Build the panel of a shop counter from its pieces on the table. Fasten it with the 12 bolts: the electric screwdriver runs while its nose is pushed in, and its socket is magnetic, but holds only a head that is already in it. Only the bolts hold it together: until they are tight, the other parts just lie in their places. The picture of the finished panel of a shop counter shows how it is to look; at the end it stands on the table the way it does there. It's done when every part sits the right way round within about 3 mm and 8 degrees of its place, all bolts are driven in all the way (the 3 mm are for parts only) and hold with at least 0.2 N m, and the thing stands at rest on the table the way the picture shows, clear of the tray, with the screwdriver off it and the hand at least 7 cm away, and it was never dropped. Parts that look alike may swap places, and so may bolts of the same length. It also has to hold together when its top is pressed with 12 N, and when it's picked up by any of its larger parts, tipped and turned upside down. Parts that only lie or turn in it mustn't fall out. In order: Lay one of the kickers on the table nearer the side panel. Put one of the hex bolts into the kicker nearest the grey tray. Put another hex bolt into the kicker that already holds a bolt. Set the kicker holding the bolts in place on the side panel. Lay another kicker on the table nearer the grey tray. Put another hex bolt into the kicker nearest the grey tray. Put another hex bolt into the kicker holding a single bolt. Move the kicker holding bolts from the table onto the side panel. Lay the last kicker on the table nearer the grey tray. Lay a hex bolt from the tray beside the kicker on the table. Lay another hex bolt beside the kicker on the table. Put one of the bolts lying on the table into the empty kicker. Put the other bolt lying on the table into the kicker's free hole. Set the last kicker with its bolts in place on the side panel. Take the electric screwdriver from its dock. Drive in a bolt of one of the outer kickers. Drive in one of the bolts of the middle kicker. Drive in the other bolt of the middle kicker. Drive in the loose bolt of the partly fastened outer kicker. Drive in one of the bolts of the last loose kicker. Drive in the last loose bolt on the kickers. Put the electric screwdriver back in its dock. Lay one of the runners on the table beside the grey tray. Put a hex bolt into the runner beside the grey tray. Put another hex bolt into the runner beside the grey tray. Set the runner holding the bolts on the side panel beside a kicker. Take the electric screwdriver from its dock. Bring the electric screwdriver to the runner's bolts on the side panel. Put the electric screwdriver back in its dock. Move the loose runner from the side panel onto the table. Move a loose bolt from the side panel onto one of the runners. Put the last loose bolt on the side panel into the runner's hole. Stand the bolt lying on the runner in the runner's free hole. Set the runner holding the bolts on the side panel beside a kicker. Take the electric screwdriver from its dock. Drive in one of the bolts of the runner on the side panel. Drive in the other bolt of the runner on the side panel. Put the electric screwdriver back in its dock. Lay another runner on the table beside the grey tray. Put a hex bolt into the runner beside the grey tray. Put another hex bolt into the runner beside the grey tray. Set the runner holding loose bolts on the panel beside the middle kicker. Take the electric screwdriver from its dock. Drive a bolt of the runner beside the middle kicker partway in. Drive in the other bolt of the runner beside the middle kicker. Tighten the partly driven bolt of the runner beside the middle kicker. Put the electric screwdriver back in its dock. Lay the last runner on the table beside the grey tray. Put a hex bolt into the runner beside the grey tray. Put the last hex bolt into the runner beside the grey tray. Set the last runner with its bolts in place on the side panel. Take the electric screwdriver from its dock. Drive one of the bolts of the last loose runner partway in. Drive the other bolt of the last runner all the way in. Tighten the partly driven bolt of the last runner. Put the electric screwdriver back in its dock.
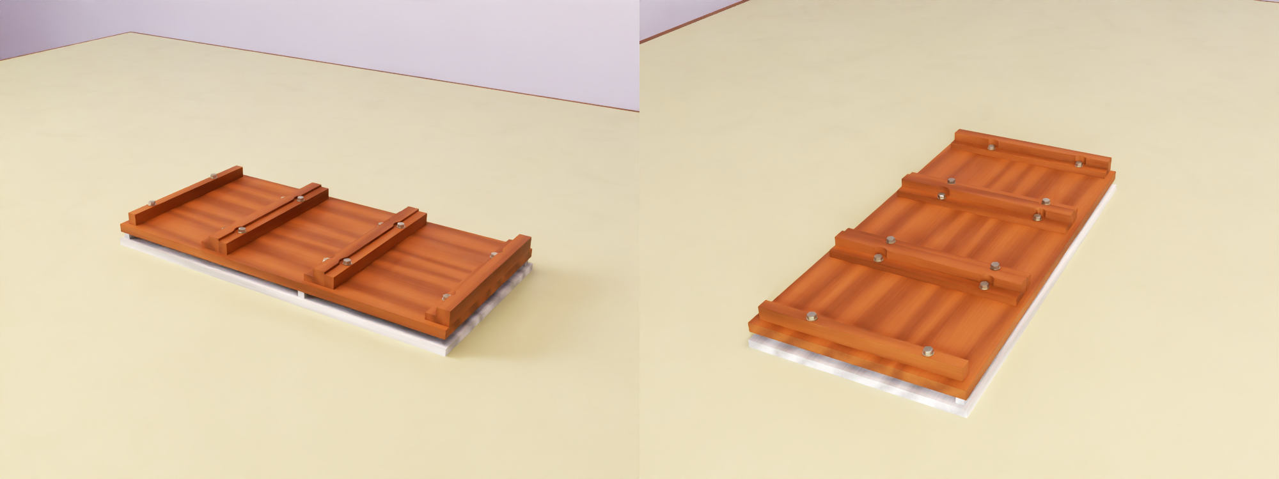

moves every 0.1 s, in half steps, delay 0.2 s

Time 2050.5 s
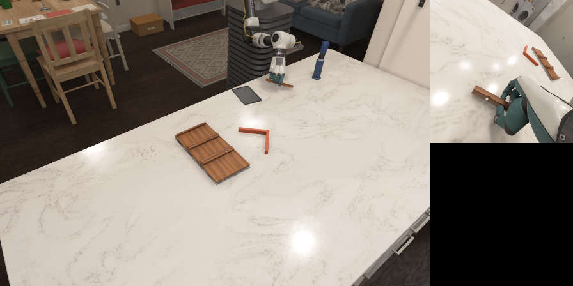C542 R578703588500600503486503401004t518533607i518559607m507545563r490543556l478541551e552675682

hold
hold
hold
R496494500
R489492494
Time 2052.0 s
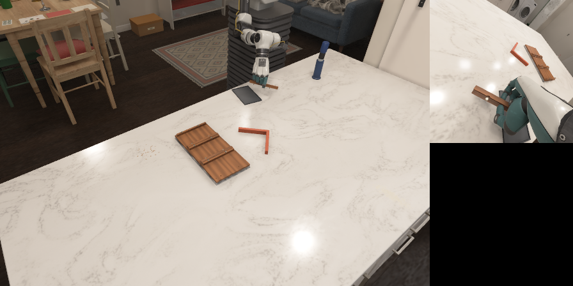C542 R552694570503600508488508401004t518533606i518559608m507545563r490543556l478541551e534661667

R442480461
R461484474
R476486487500500500500
R490490498
hold
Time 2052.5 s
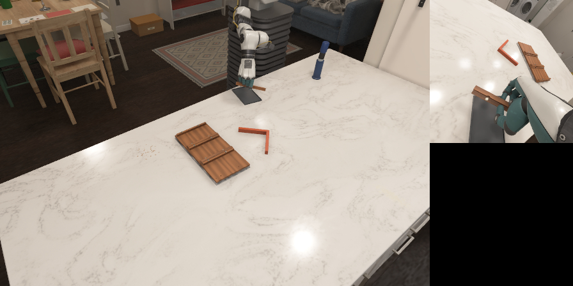C542 R537690560505599510488511401004t518533606i518559608m507545563r490543556l478541551e533650659

hold
hold
hold
hold
hold
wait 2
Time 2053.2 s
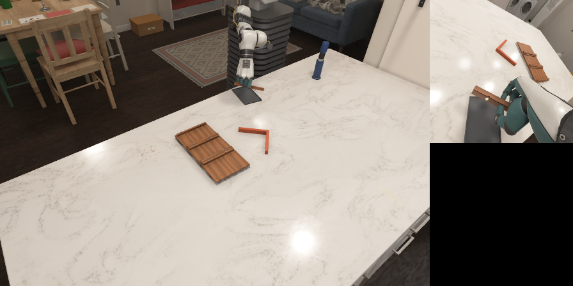C542 R536690560505599511488511401004t518533606i518559608m507545563r490543556l478541551e533650659

B500499501
B499497501
B498494502
B498492503
B498490504
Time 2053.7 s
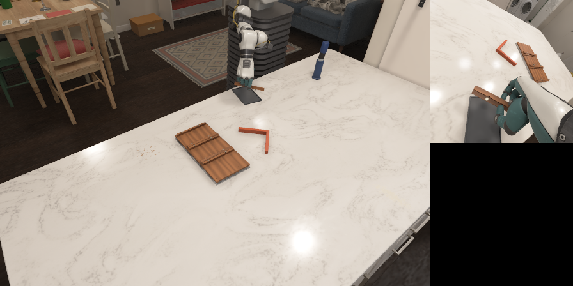C542 R536690560505599511488511401004t518533606i518559608m507545563r490543556l478541551e532650659

B497487505
B496485506
B496483506
B496481507
B495479508
